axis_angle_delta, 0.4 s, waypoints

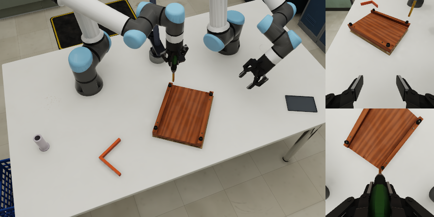R 264 -13 240, -1 2 -100, 0 -100 -2, 28. L 419 310 138, 0 -64 -77, -100 0 0, 71. Camera 1102 -386 1228, -52 19 -83, 35 94 0

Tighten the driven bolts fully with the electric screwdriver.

right position: -1.0 -1.3 -0.7; rotation: -0.95 0.32 0.04 0.4; gripper: 0.0
left position: 0.0 0.0 0.0; rotation: 0.65 0.22 -0.72 0.1
